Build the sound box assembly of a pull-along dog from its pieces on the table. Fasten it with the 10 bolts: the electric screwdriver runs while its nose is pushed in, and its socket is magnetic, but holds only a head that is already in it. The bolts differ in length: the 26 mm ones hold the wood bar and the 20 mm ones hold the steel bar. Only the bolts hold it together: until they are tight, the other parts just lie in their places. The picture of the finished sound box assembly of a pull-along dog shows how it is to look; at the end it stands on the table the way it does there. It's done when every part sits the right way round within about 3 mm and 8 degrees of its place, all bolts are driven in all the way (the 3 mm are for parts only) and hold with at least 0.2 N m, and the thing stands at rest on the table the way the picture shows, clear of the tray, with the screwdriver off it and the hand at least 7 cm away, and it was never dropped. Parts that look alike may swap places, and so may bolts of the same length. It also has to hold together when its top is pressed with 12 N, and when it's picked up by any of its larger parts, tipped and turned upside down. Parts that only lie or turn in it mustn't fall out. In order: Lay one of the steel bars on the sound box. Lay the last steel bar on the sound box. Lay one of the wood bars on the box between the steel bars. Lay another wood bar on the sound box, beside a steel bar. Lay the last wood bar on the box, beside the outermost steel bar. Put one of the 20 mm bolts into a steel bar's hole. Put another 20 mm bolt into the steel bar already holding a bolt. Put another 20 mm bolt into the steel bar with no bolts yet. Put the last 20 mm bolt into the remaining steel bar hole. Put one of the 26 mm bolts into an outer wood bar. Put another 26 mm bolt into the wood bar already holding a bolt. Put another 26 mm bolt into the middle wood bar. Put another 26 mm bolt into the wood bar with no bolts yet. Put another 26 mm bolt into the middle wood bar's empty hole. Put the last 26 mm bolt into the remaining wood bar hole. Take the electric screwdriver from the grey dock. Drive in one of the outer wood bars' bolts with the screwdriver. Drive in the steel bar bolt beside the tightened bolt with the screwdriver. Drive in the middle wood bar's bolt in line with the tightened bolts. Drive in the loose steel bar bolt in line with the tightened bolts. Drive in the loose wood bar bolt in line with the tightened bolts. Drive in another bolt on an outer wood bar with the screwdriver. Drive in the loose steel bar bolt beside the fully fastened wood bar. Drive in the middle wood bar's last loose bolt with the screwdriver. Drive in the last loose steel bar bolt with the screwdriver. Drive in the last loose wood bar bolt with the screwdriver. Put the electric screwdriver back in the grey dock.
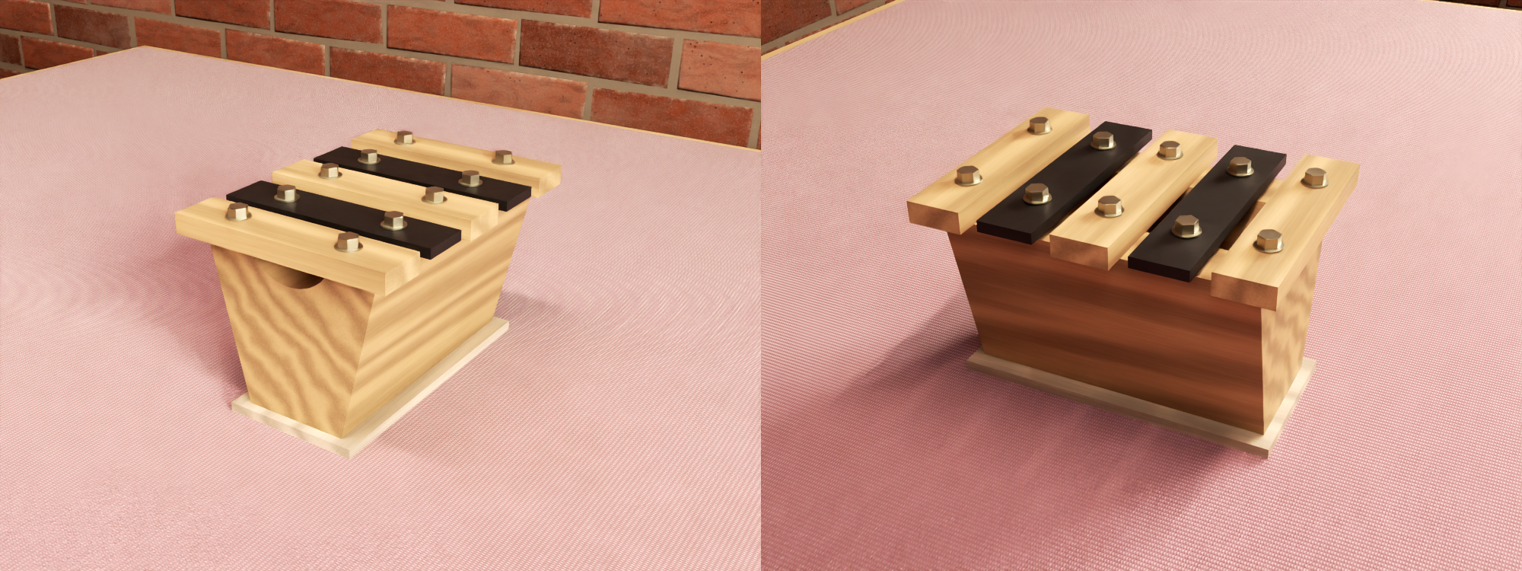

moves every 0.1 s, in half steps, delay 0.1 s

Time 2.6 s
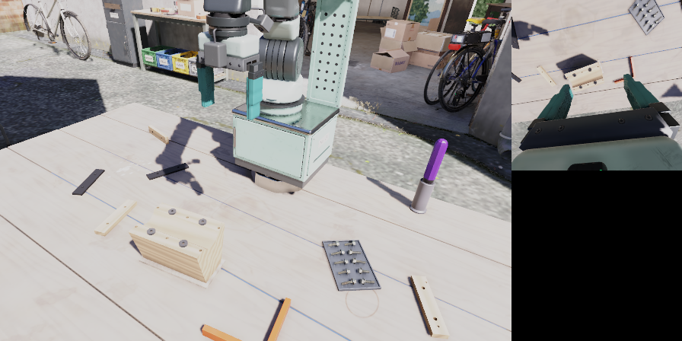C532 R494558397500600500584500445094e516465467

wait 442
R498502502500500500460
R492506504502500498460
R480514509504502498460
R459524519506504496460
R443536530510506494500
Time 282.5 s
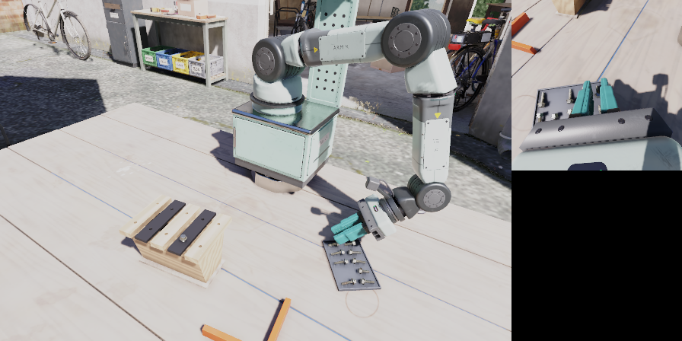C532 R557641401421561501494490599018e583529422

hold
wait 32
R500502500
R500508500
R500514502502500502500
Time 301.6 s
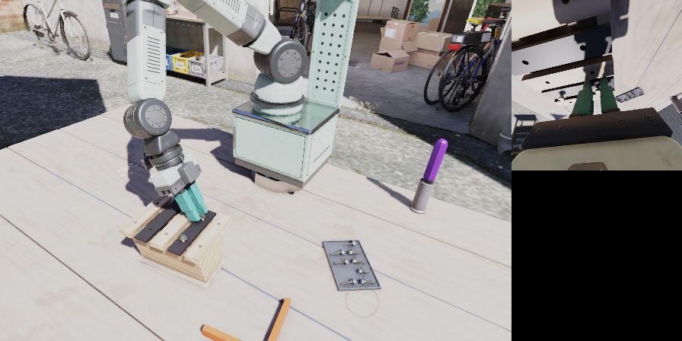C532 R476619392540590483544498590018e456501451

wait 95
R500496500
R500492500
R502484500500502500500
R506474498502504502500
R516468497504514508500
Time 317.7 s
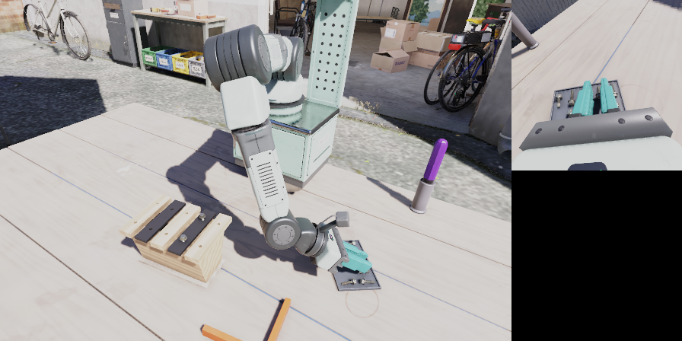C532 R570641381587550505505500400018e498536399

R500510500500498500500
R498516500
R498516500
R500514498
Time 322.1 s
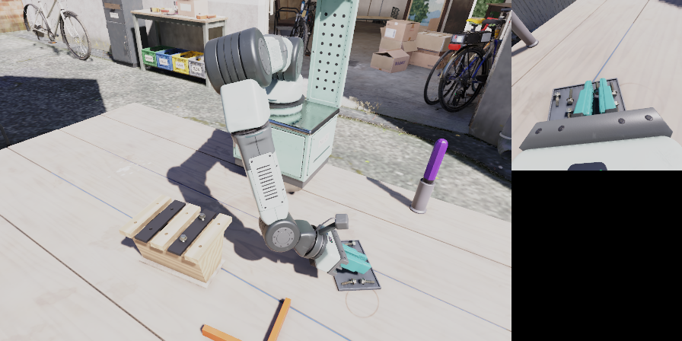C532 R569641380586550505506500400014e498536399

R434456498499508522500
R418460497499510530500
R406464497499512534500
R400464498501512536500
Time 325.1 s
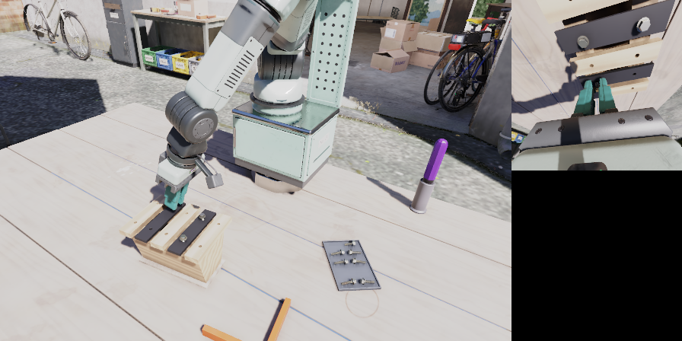C532 R461615399473595514456500410014e524497414

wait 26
R500502500
R500504500498500502500
R500508500496500504500
R502508500
R502510500
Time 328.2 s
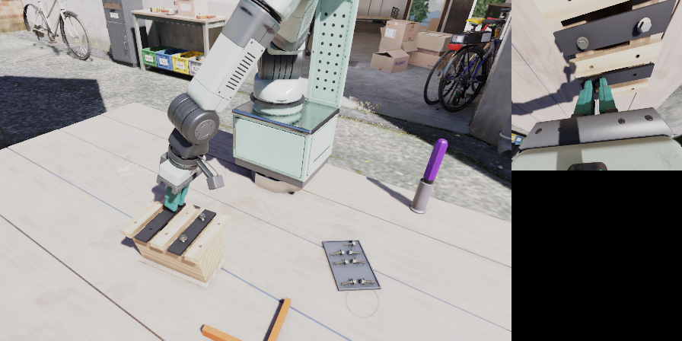C532 R461616399471595512456498410014e525497414

R500510500
R500512500
R500510500
R500508500
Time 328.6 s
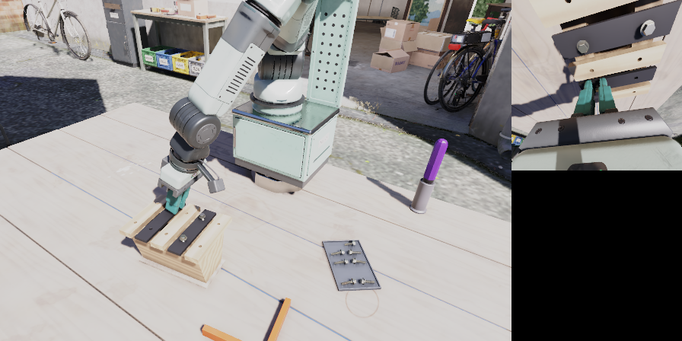C532 R461618399471595512456498410014e524499413

hold
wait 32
R500500500500500500514
R500500500500500500504
hold
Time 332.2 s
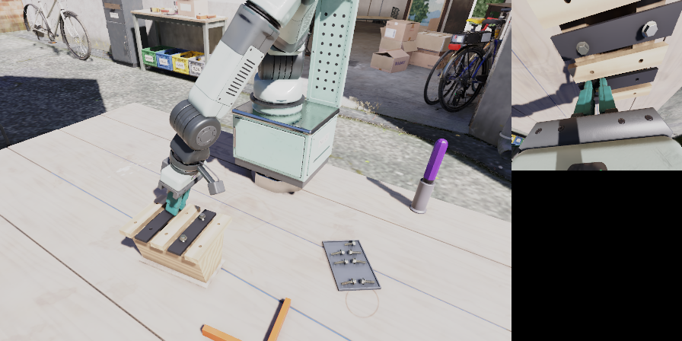C532 R461619399471595512456498410014e524499413

hold
hold
hold
hold
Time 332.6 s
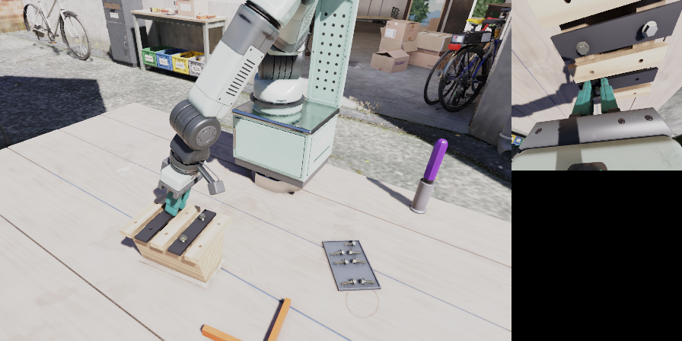C532 R461619399471595512456498410018e524499413

hold
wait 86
R500496500
R502490500
R504480500500496498500
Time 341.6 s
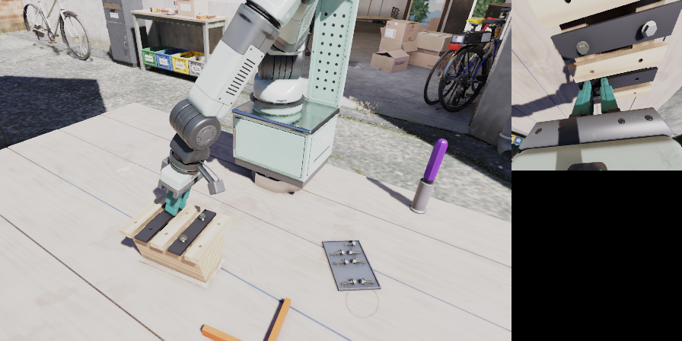C532 R461618399471595512456498410018e524499413

R508474496498492496500
R518470491496482494500
R531472485496470490500
R545478480495454484500
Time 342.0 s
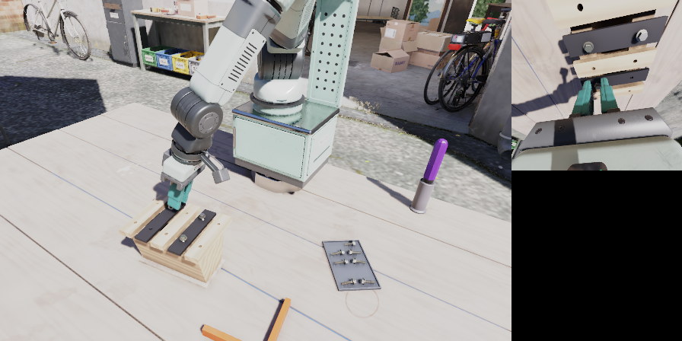C532 R464613397473596508464498407018e524494417

R557484476495444480500
R563492476497438478500
R565496476499436476500
R563500478503438474500
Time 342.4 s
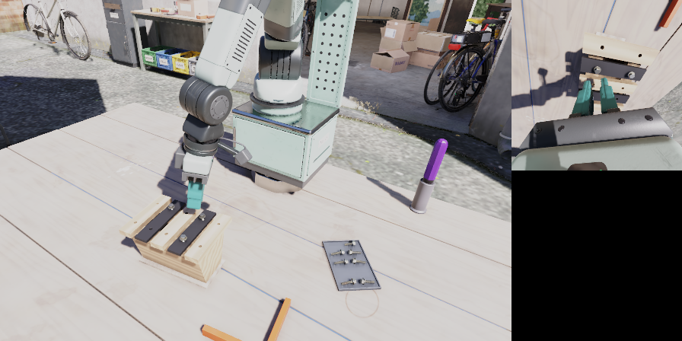C532 R476610393486599497503497400018e517485426

R565500480505436474500
R565500482507436476500
R565502486509438478500
R566506488513438478500
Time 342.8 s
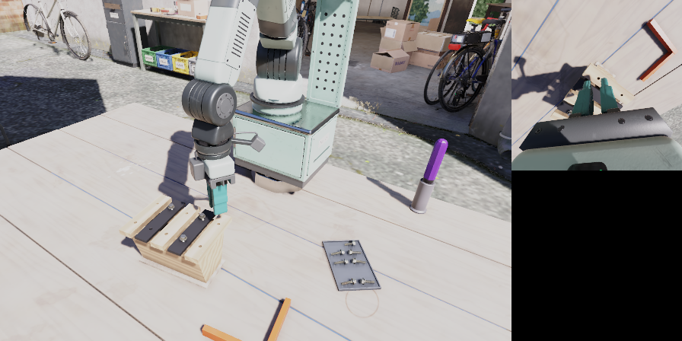C532 R489610388505600498547496412018e508484429

R566510490515436481500
R568514492517436483500
R566518494517438485500
R568522498521436485500
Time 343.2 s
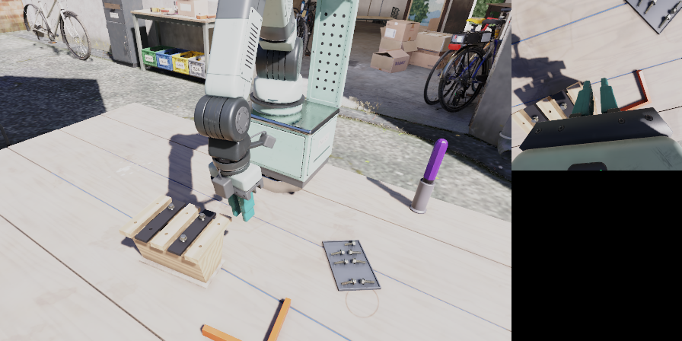C532 R503613386516598514581496441018e506488425

R566524500520436489500
R566524502522436491500
R566524502522436495500
R566526504524436497500
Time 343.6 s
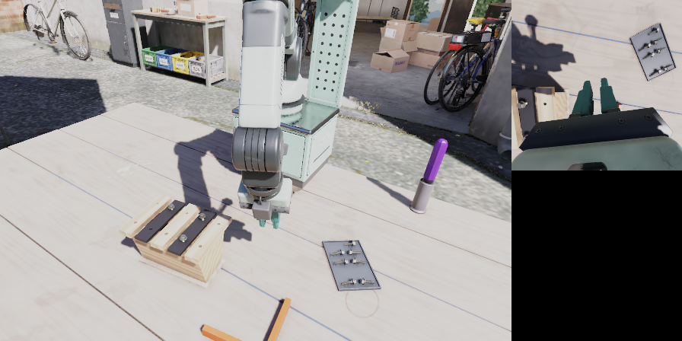C532 R516617386512593536598494483018e511497416

R566526506524438501500
R564524508524438503500
R568524510522436505500
R566524512522434507500
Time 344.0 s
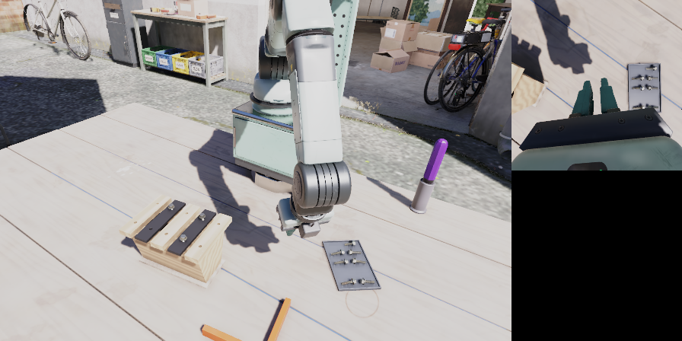C532 R530622387491585552596493527018e523507407

R562524514522436511500
R563526518520436513500
R561526520517436515500
R559526524515436517500
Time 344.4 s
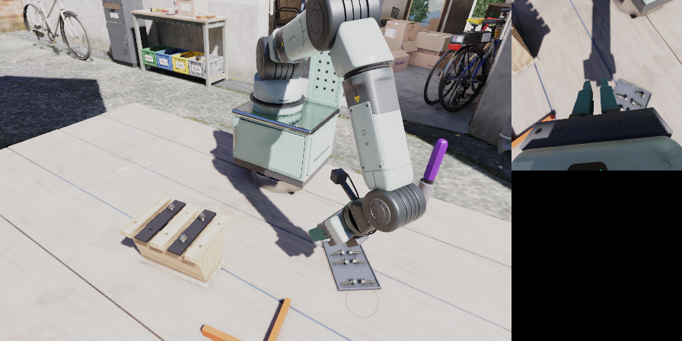C532 R544628390461575553574492567018e541518404

R559526526515436519500
R557526528513436520500
R561526530511434520500
R555526528507438520500
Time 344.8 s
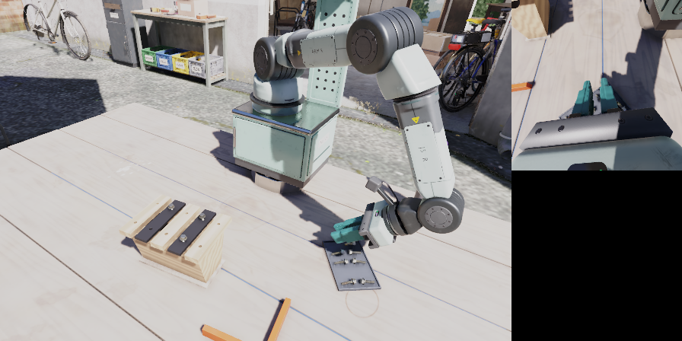C532 R556633396430563535538491592018e562528408

R553526530505440520500
R539524523501452518500
R531524521499462514500
R518518511500478508500
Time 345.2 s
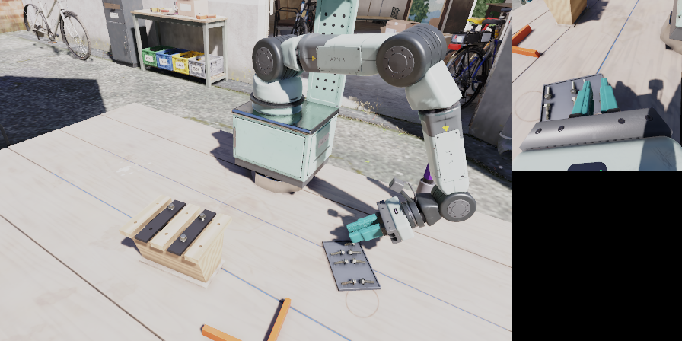C532 R565638401415552506501490600018e581536417

R512512508
R504506500500498500500
hold
hold
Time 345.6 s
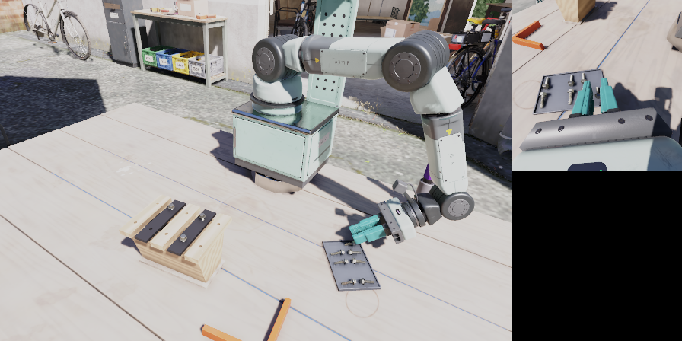C532 R568641402413549500494490599018e585539421

hold
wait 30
R500502502
R500508502
R500514500
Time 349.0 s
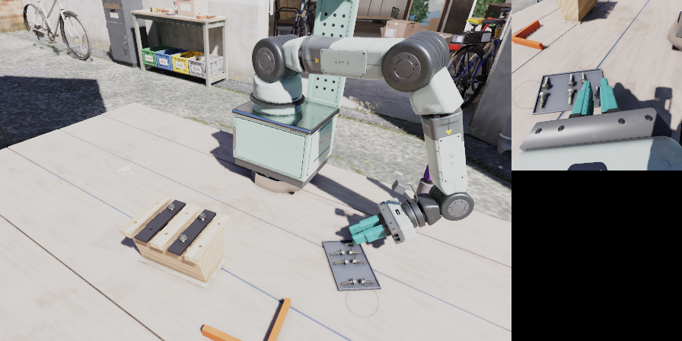C532 R567641402413549500494490599018e585539421

R500518500
R500516500
R500514500
hold
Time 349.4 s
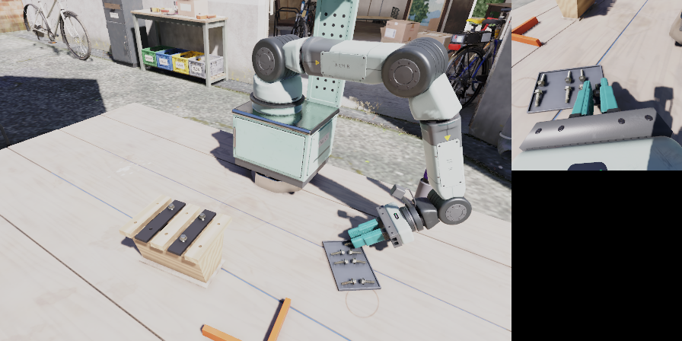C532 R567644402413549500494490599018e586542421

hold
R500500500500500500482
hold
hold
hold
